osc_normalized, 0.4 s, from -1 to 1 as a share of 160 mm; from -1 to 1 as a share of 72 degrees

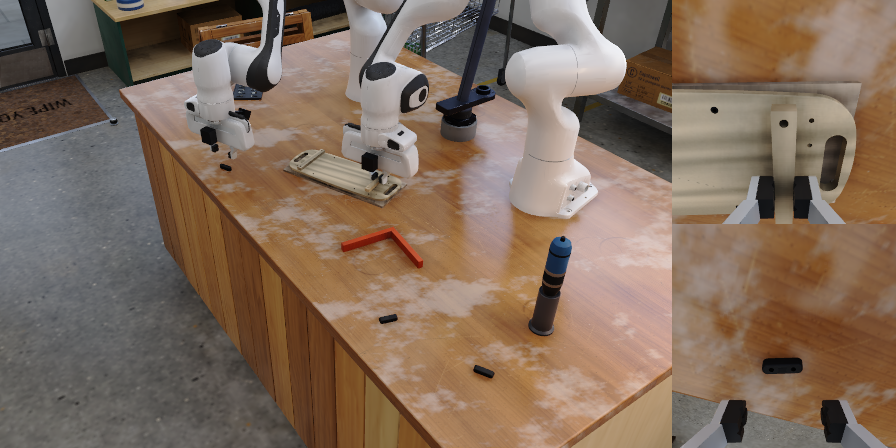R 632 -208 58, 0 0 -100, -37 93 0, 50. L 359 104 41, 0 1 -100, -36 93 1, 12. Camera 1173 1180 917, -43 -67 -60, -84 55 -2

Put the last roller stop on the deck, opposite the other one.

[0.000, 0.001, 0.000, 0.000, 0.000, 0.000, -0.24, -0.001, -0.001, -0.020, 0.000, 0.000, 0.004, 0.99]
